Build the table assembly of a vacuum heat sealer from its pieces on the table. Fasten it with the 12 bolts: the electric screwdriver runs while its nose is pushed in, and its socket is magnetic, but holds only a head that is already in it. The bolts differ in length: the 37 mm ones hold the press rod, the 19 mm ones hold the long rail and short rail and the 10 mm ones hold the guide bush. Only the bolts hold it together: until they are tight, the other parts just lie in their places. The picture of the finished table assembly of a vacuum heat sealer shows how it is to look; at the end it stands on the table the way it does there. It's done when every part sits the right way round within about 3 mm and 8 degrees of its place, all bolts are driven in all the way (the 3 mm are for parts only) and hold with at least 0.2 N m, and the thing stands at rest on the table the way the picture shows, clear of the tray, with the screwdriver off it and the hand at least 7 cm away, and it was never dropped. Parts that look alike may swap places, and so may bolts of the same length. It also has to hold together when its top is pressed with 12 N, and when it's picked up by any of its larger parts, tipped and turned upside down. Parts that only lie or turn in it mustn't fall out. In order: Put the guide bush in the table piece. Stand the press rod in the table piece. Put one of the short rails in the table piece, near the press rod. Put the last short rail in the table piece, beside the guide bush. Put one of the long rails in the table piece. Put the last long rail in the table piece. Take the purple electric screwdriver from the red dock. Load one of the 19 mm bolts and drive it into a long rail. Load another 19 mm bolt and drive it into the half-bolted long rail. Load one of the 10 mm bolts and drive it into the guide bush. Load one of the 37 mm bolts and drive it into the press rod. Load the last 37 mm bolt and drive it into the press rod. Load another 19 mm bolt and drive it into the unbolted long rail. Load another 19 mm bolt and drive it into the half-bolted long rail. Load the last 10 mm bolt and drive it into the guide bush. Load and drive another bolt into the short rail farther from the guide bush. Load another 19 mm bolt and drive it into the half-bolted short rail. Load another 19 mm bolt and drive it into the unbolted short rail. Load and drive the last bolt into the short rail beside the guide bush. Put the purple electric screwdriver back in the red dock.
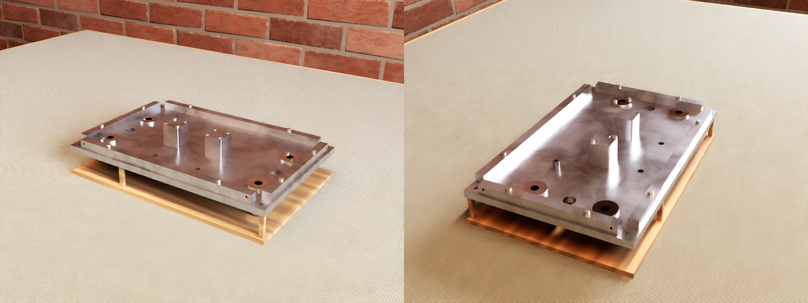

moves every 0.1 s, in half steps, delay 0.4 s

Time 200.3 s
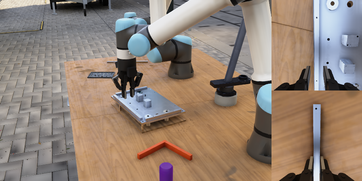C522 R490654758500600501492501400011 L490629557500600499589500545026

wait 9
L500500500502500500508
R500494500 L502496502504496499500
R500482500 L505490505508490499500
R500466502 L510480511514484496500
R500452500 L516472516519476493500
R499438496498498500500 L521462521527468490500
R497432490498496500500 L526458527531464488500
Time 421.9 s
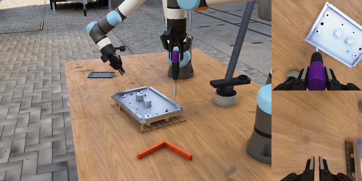C522 R477640662551580468541445427008 L540593564500600503414499551031

R429514570508458539500
R429514572509458537500
R435514568509460533500
R438514565510462531500
R445510554512466529500
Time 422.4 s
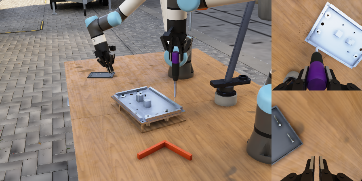C522 R459643681529594482578466448008 L540594564500600502414499551031

R454508547511470523500
R466506533510478517500
R479504521508486511500
R489502510
hold
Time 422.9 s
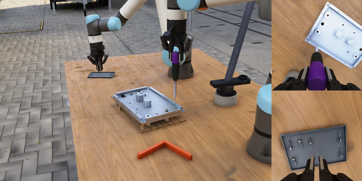C522 R442647699505600496598495479008 L540594564500600502414499551031

hold
hold
hold
hold
hold
